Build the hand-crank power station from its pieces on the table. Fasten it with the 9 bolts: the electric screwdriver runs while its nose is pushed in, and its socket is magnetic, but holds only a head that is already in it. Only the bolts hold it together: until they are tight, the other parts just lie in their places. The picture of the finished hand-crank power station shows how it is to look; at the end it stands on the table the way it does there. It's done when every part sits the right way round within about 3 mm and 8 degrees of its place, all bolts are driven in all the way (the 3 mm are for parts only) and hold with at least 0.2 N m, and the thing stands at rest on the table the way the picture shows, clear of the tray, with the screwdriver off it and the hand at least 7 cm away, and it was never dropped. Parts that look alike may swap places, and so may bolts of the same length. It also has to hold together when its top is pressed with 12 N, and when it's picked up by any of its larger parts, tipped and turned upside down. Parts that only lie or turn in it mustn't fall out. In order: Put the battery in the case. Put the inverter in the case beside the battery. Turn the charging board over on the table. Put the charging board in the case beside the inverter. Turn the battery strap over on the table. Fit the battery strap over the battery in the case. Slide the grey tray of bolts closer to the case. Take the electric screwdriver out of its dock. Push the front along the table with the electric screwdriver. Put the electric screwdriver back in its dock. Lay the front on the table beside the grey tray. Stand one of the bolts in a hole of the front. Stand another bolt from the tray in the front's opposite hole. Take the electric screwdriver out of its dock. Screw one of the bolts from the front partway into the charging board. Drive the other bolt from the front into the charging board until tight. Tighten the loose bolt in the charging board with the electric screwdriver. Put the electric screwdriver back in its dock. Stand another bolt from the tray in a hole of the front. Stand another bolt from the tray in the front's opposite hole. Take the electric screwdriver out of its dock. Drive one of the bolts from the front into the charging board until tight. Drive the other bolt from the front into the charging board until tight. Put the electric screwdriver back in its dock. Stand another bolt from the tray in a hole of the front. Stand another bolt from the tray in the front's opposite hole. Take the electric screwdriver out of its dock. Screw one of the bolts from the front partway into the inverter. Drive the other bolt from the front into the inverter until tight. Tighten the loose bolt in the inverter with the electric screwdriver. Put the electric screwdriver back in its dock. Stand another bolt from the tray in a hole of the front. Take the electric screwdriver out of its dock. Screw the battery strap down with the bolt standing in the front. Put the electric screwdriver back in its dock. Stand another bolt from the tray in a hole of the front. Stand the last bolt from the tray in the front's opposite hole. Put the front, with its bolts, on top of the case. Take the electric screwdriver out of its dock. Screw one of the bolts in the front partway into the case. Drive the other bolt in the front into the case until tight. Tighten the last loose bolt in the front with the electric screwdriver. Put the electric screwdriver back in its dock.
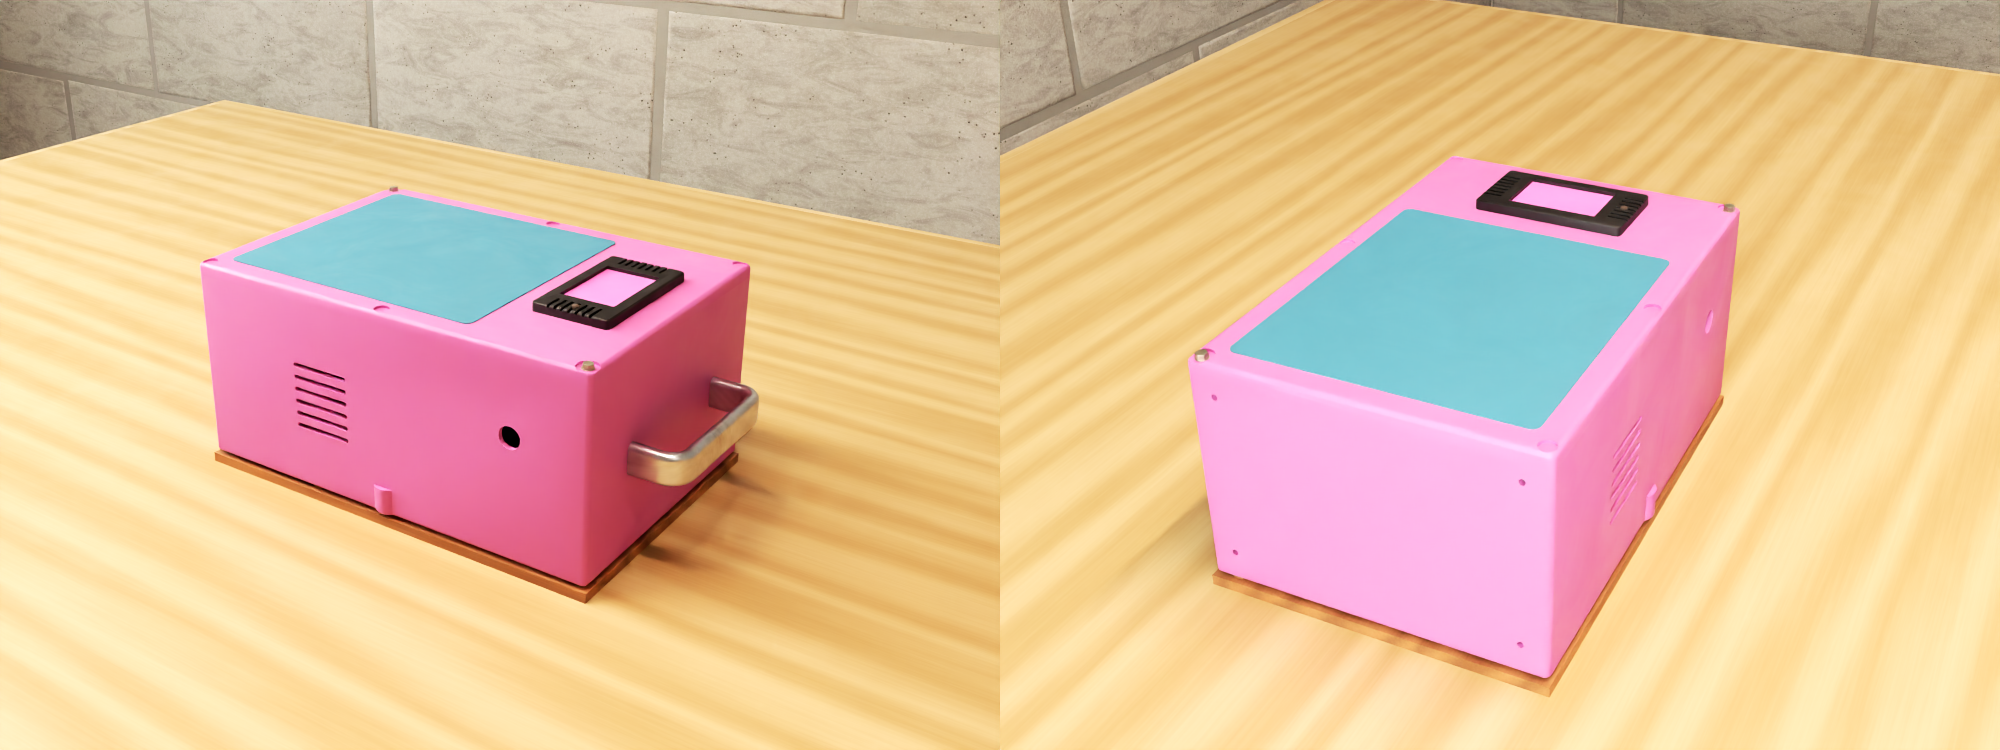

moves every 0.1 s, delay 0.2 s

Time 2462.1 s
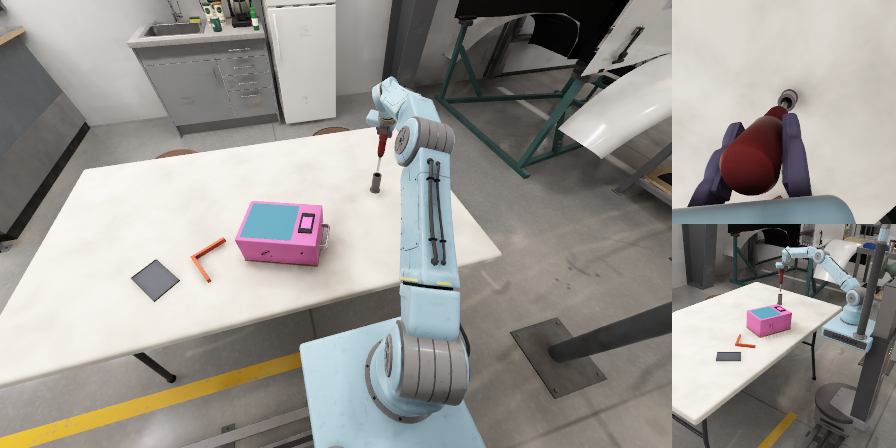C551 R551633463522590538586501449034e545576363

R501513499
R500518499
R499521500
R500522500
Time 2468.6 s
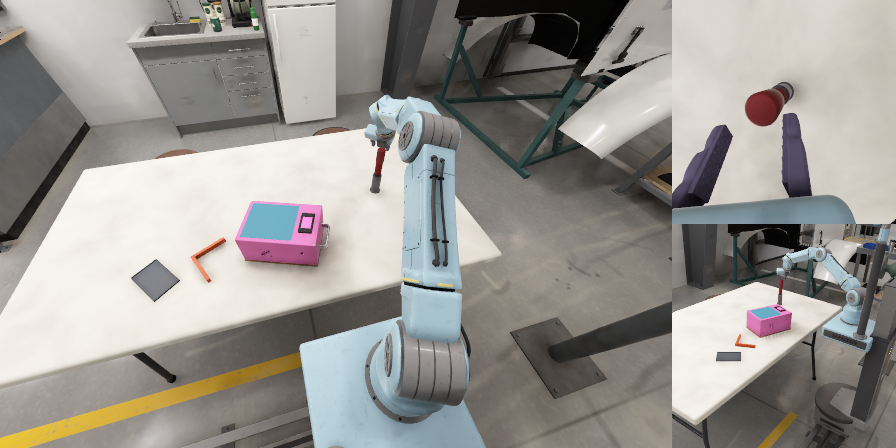C551 R549643457522590538586501449048e546572361

hold
hold
hold
hold
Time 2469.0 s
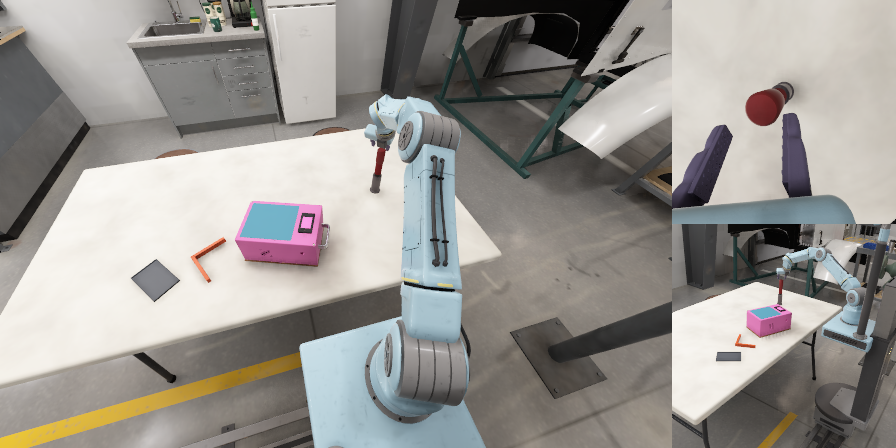C551 R549643457522590538586501449048e546572361

hold
hold
hold
hold
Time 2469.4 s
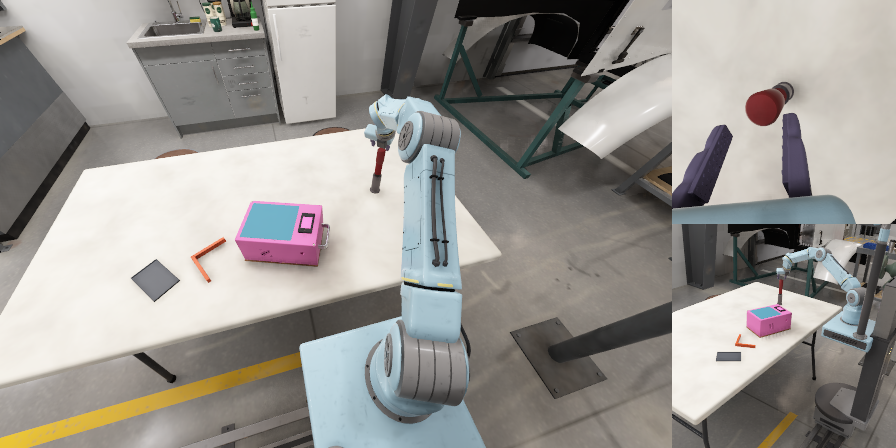C551 R549643457522590538586501449048e546572361

done
